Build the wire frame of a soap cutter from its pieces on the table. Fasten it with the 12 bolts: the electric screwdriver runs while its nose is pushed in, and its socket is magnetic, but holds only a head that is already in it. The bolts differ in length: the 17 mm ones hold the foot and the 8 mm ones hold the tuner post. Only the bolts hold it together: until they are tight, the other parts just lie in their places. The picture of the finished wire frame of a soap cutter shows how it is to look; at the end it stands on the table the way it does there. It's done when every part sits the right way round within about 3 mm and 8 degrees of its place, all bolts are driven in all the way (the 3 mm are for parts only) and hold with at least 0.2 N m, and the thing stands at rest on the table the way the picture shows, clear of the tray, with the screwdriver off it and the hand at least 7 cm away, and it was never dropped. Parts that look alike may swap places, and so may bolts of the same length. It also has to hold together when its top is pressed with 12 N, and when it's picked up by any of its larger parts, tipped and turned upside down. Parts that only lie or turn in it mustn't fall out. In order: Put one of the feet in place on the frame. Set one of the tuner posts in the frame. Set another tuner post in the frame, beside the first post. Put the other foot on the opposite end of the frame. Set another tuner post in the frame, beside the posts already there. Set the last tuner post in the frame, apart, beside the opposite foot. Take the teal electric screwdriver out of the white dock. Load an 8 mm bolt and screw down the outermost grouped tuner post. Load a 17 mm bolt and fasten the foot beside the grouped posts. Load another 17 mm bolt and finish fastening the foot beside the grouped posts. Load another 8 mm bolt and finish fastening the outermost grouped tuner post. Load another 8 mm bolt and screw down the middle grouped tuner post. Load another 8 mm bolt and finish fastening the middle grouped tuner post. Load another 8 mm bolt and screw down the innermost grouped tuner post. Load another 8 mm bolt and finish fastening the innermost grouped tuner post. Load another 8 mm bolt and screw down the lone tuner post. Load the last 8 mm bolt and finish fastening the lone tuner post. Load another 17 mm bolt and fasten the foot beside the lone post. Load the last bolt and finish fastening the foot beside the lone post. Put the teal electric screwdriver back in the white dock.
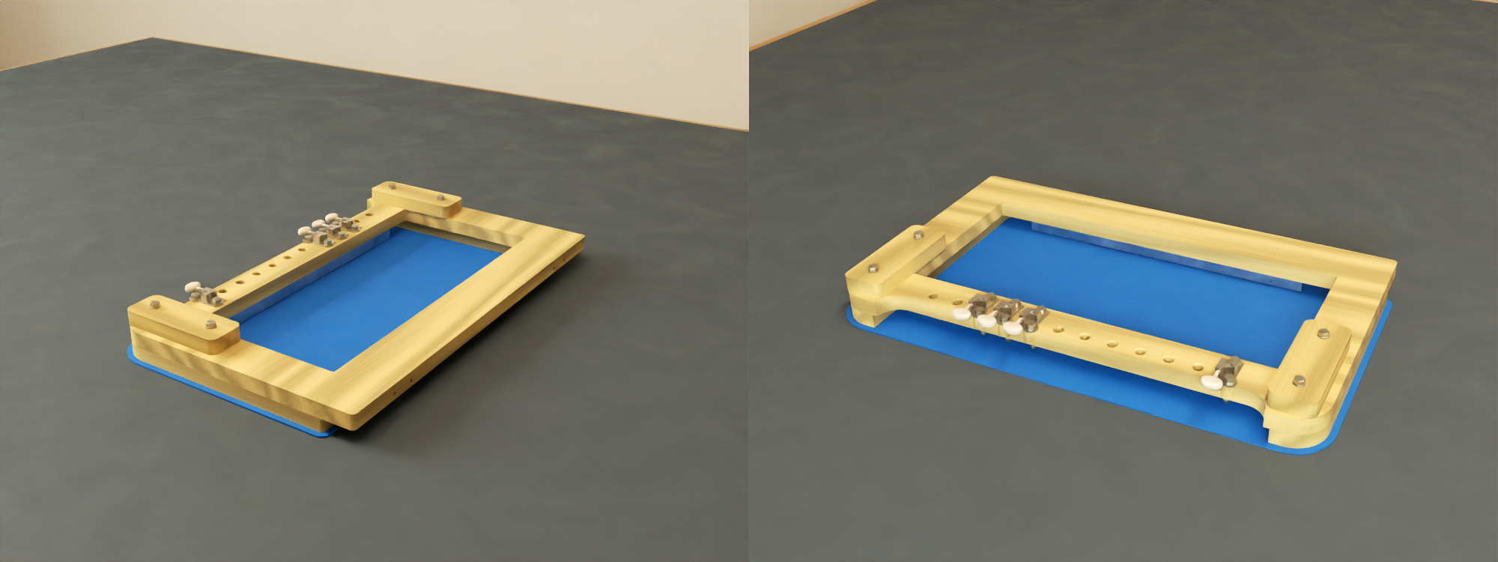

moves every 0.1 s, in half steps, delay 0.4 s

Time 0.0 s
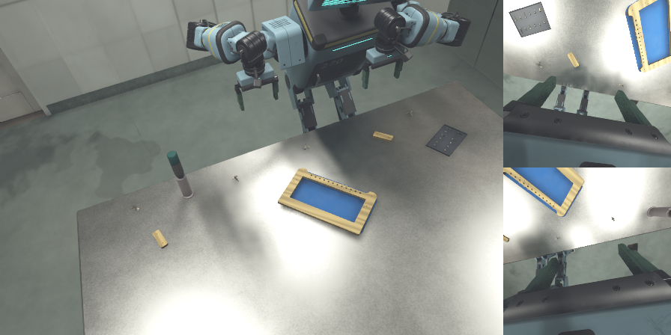C549 R481719509500600500406500466110e433685565 L585723526500600501406500466110e647700558

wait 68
R500502500
R504510498501500496500
R508520497501500492500
R513532494502500488500e491520495
R519540493504498483500
R526550495506498481500e489534493
R531560494505498477500e487544492
R538564495504500471500e485552490
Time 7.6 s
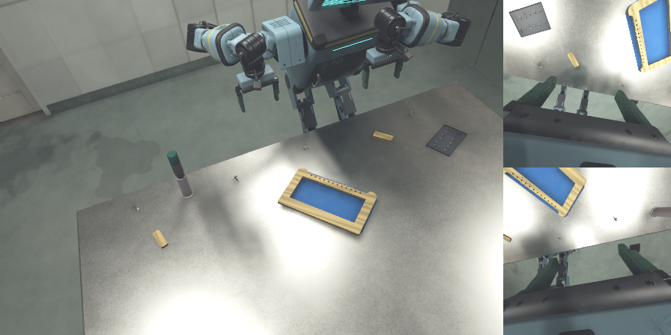C549 R482721508503600500406503466110e432687565 L585723526500600501406500466110e648700558

R544566496506500469500
R548568498506498469500e488564485
R550566498506498469500
R550562498506498471500
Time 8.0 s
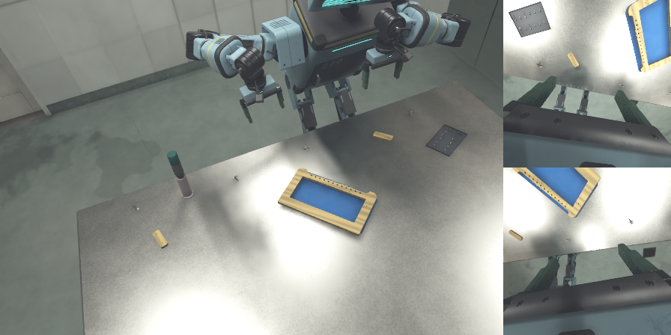C549 R487732507517599504408517465110e430694563 L585723526500600501406500466110e647700558

R550558496507496473500e499570480
R548552494503494477500
R545546492502492482500
R543544490500490486500e515562472
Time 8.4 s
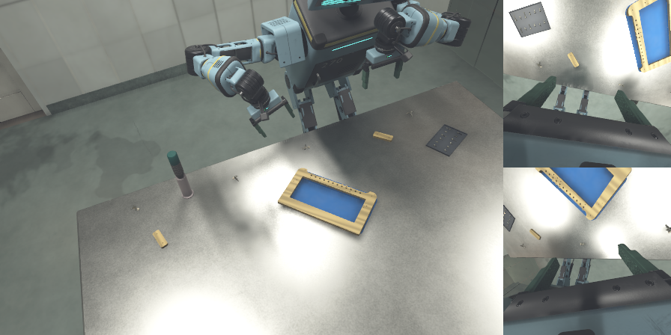C549 R497746506539592509415539465110e427707560 L585723526500600501406500466110e648700558

R543540488499486490500e520550467
R547534488497484492500e525542460
R551534487497482494500e531540456
R553530487496480499500e536534453
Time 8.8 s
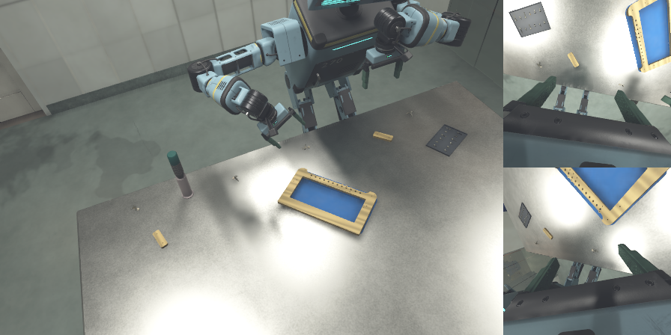C549 R508758505553584514424554463110e428722556 L585723526500600501406500466110e648700558

R557528489494478501500e542524450
R561528492492476503500e546516448
R561524492491474505500e547508445
R560518492489472507500e549500445
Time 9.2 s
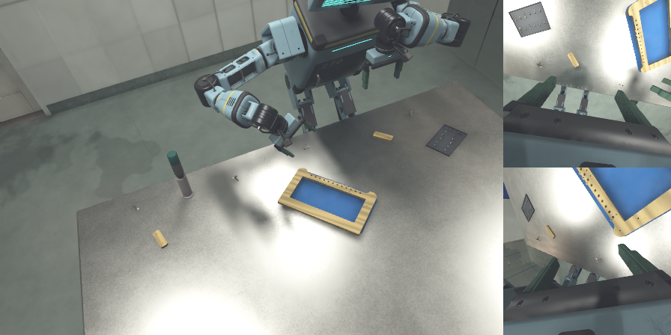C549 R518766503556580519433558454110e434732547 L585723526500600501406500466110e647701558

R558516493487474510500e552492447
R554512493485474510500e552484451
R547510492483474512500e553476455
R543508488484474516500e553470457
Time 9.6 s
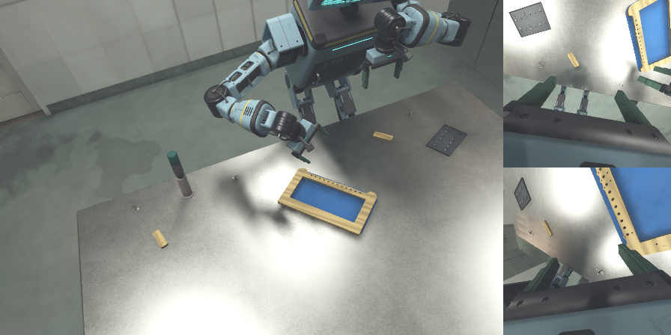C549 R531772501551583525441554440110e444736536 L585723526500600501406500466110e648700558

R537506487482476516500e553466461
R530504486482478516500e548462468
R524500483482480518500e547458472
R518500482482482518500e543458476
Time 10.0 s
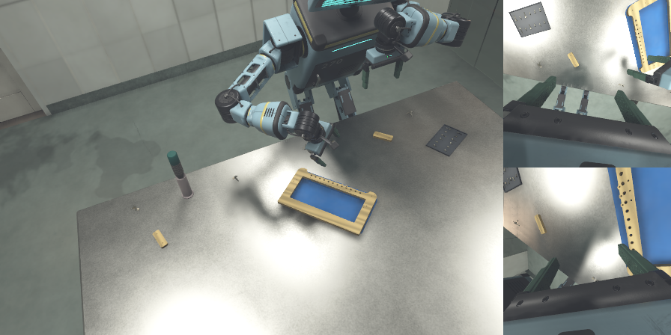C549 R542775499539589525451543424110e455733525 L585723526500600501406500466110e647700558

R514496480484484516500e538458481
R510494481484486516500e534460485
R506492481484488516500e531464490
R504492481486488514500e527464492
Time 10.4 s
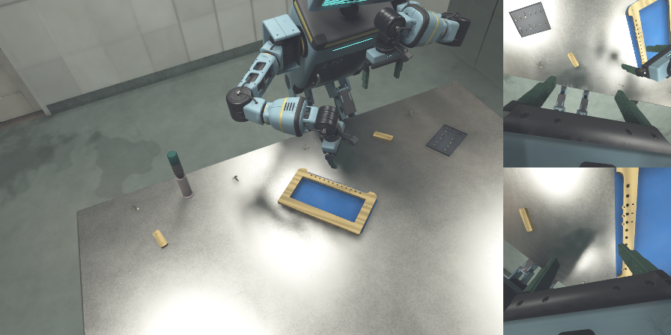C549 R549775495521596517462524411110e468723516 L585723526500600501406500466110e647700558

R500496484489490511500
R498494486491494511500e518478496
R498492486491496509500
R501494490493496505500
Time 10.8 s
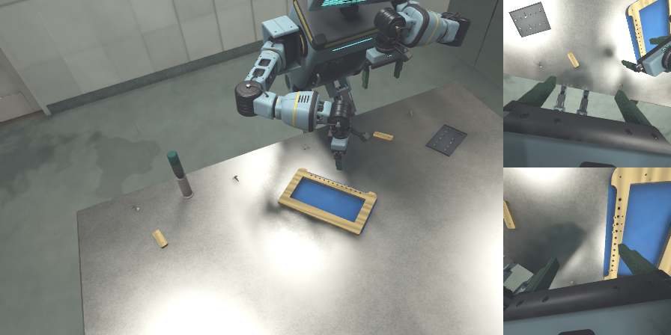C549 R551774492509599508469510406110e474717514 L585723526500600501406500466110e648700558

R499500496496498502500e506490499
Le498506498
R500498500
hold
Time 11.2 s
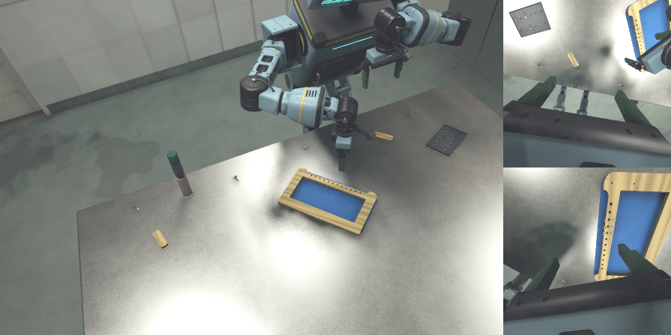C549 R551773488500600500474500403110e478711513 L585723526500600501406500466110e648700558

hold
hold
hold
hold
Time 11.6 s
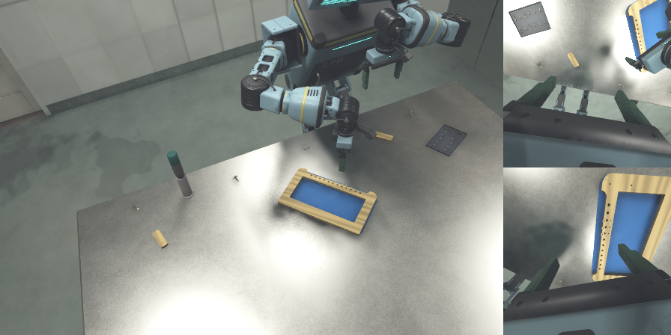C549 R551773488500600499475499403110e478711513 L585723526500600501406500466110e648701558

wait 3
L500502500
L502514504500496500500e511494507
Re502494500 L507530505500490500460e524488511
L511550511500484500460e534490516
L514570514500478500460e541488519
L518594516502472500460e542510517
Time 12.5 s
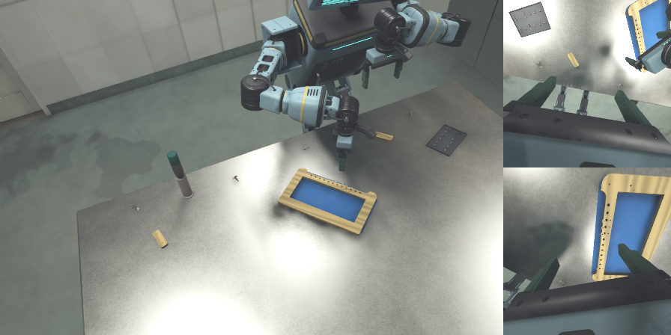C549 R551773488500600499475499403110e478711513 L585723526500600501406500466110e648700558

L518598516500468500470
L520610518500468500500
L520604518498468502500e533548508
Re502494500 L520602516500468502500
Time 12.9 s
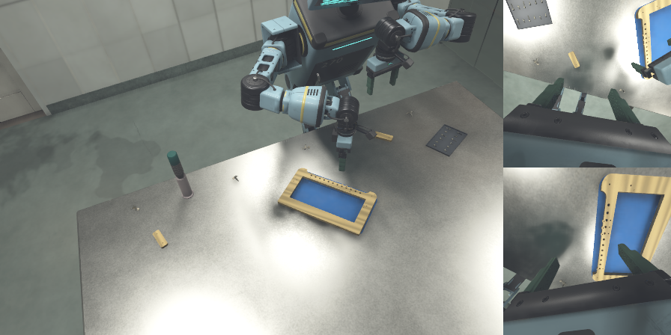C549 R551773488500600500475499403110e478711513 L587734529500600501411500455076e654698561

L520594516500470500500e527554507
L522592515500470500500
L525604519502470500500
L522594513500472500500
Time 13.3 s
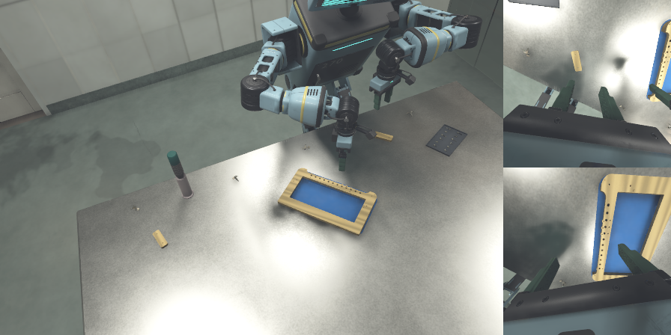C549 R551773488500600499475499403110e478712513 L591756532500600500424500436046e662707563

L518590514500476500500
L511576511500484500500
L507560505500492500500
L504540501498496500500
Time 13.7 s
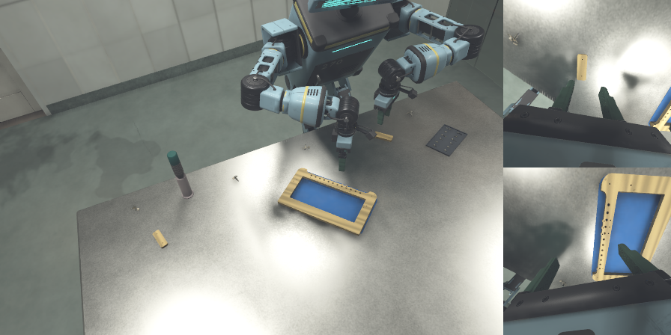C549 R551773488500600499475499403110e478711513 L596777535500600501440500420046e667719565

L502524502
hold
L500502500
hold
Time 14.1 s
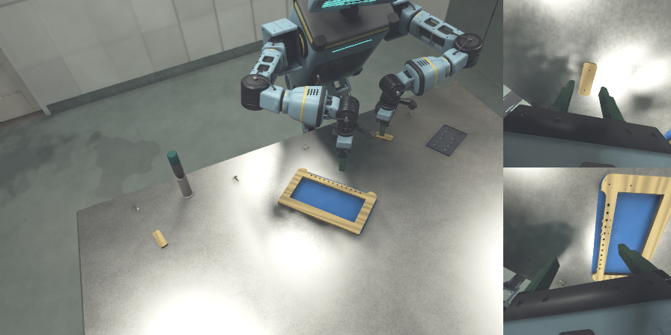C549 R551772488500600499475499403110e478711513 L599795538500600501451501413046e670730567

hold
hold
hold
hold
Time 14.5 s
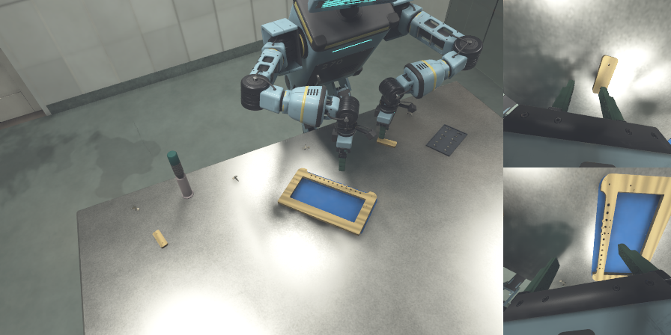C549 R551773488500600499474499403110e478711513 L599797538499600500452500412046e670730567

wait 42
L500498500
L500492500
L501484492
L503476477500502500500
L507478459500504500500
L511486446500506500500
L511500444500506500500
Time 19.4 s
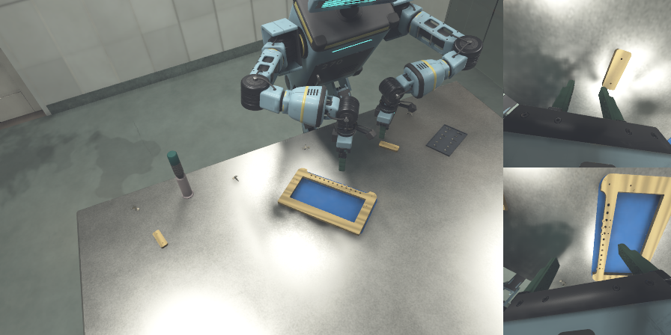C549 R551773488500600499475499403110e478711513 L599796538499600500452500412046e670730567

L509518457
L505528475500502500500
L503524490
L502516498
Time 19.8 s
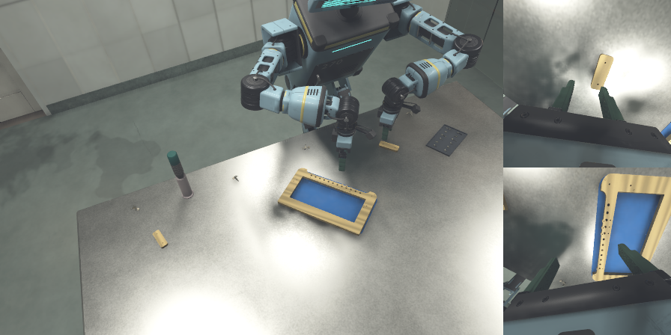C549 R551773488500600499474499403110e478711513 L601792528499600500449500414046e668728565

hold
hold
hold
hold
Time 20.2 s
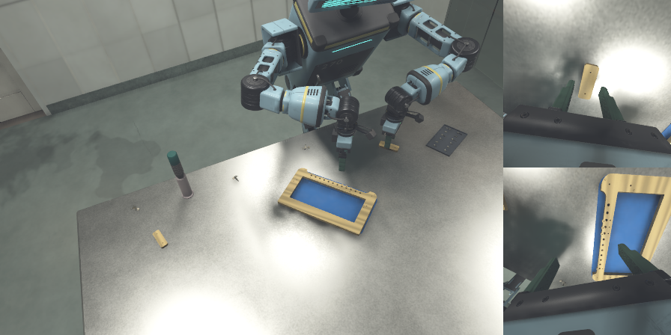C549 R551773488500600499475499403110e478711513 L602796524499600501448500415046e666731564

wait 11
L500502500
L500504498
L500508498
L500514500e498500498
L500518500
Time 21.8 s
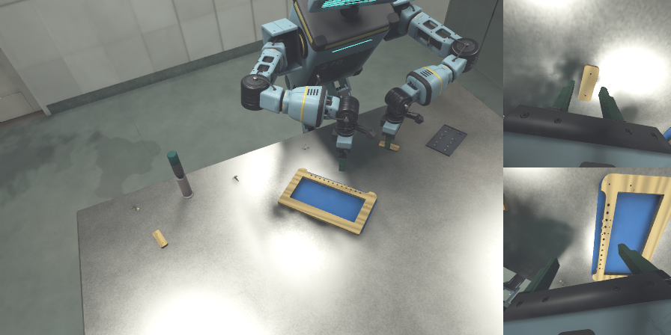C549 R551773488500600499475499403110e478711513 L602797524499600500448500415046e667731565

L500516500
L500514500
L500508498
L500504498
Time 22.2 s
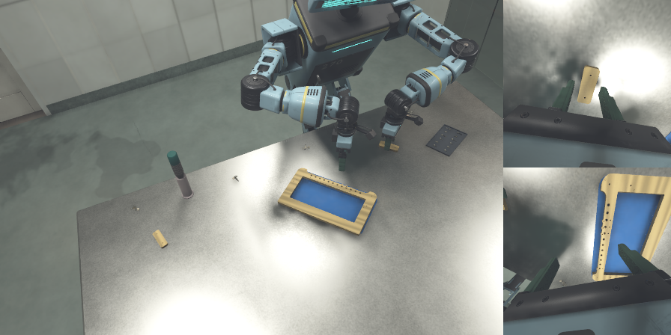C549 R551773488500600499475499403110e478711513 L602800524500600500448500415046e666732564

L500502500
hold
hold
hold
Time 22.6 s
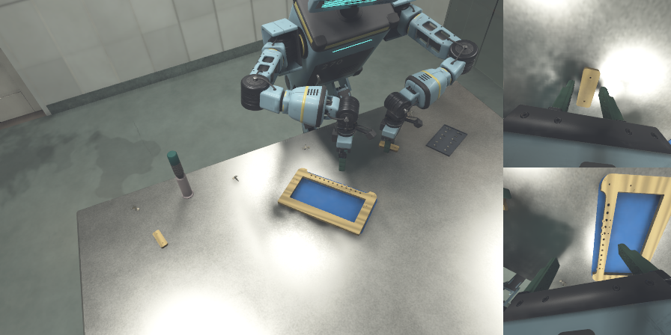C549 R551773488500600499475499403110e478711513 L602802523499600500448500415046e666733564

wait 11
L500500500500500500460
L500500500500500500460
L500500500500500500463
hold
hold
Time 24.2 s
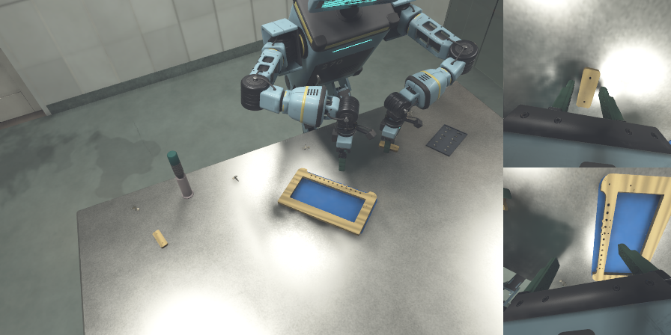C549 R551773488500600499475499403110e478711513 L602802523499600500448500415037e666733564

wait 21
L500496500
L500488500
L502476500
L502466500
L500460498
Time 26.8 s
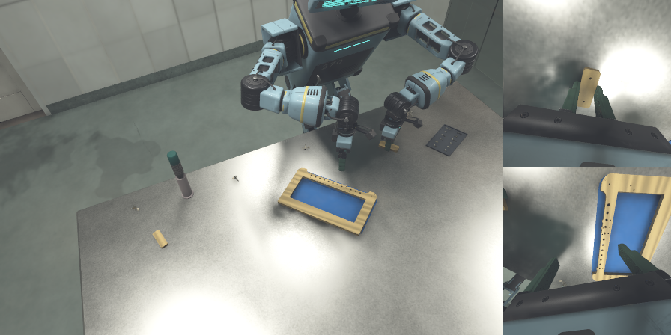C549 R551773488500600499475499403110e478711513 L602802523499600500448500415027e666733564

L498458500
L500464500
L500474500
L500488500
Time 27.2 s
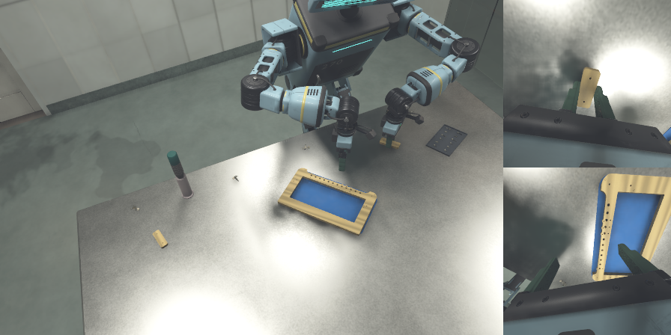C549 R551773488500600499475499403110e478711513 L602797523499600500448500415027e667731565

L500496500
hold
hold
hold
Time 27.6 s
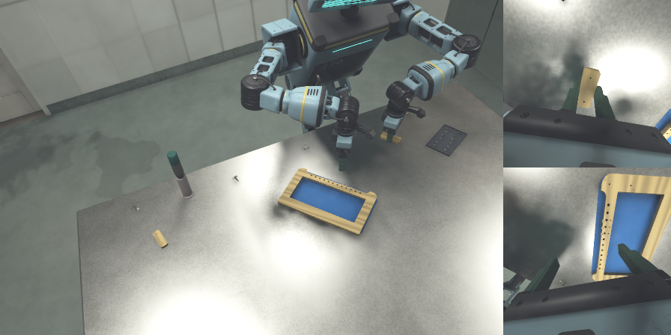C549 R551773488500600499475499403110e478711513 L602790523499600500448500415027e667727564

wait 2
B500498500
B501496500
B501493500
B502490500
B502488500
B502486500
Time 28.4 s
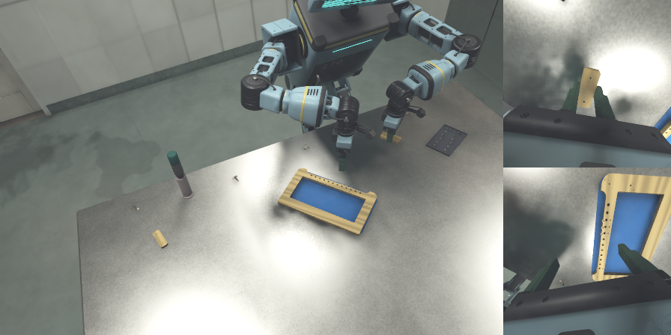C549 R551772488500600499475499403110e478711513 L602790523499600500448500415027e667727564

B503484500
B503482500
B504480500
B504477500
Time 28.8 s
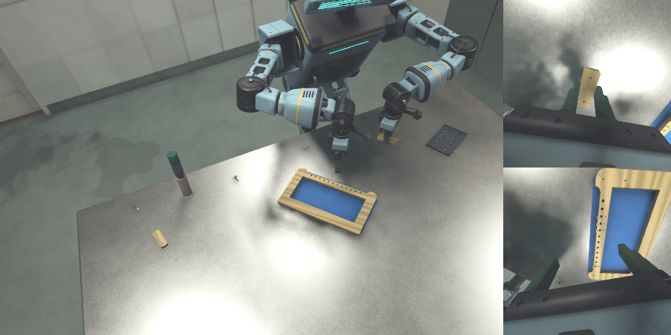C549 R546773485500600499475499403110e473711510 L597790521499600500448500415027e662727562

B504475500
B504473500
B505472500
B506470500
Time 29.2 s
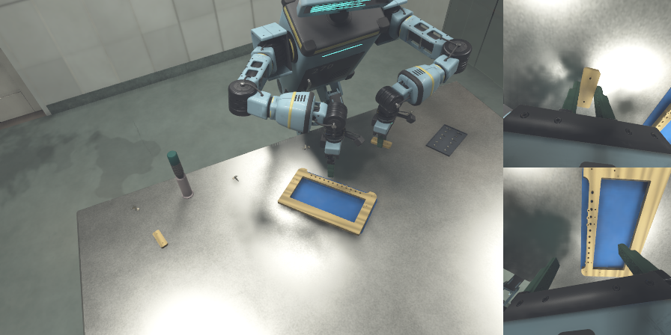C549 R540772481500600499475499403110e468711507 L591790517499600500448500415027e657727559

B506468500
B506467500
B506466500
B506464500
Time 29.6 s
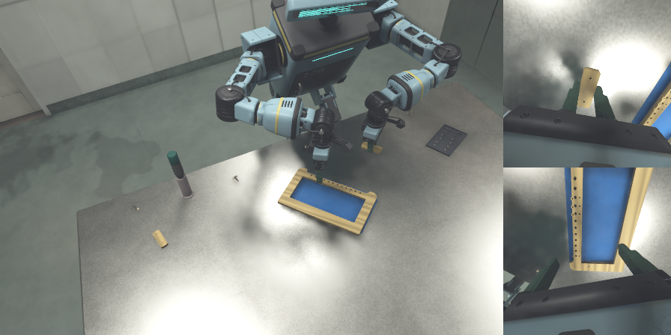C549 R529772475500600499475499403110e458711501 L580790511499600500448500415027e647727553

B506463500
B506462500
B507461500
B507461500
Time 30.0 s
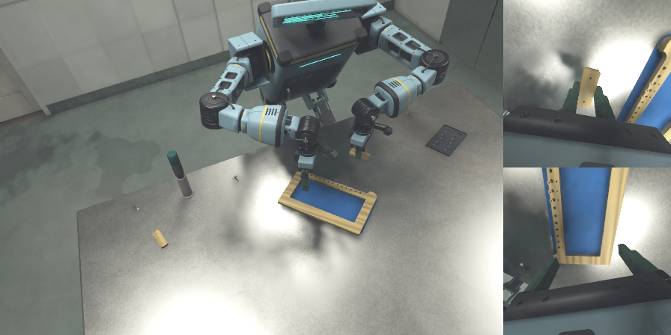C549 R517772468500600499475499403110e446711494 L568790504499600500448500415027e634727546

B507460500
B507460500
B507459500
B507459500
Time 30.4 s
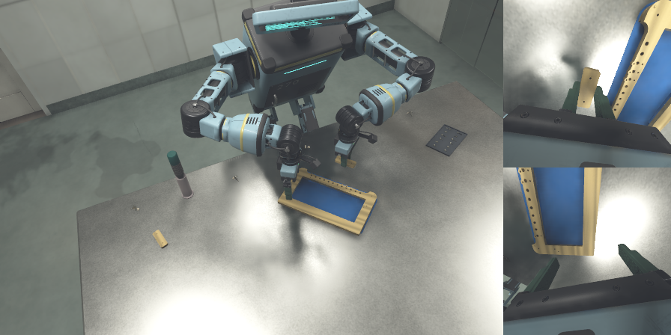C549 R502772460500600499475499403110e431711486 L553790495499600500448500415027e620727537

B507459500
B507459500
B507460500
B507460500
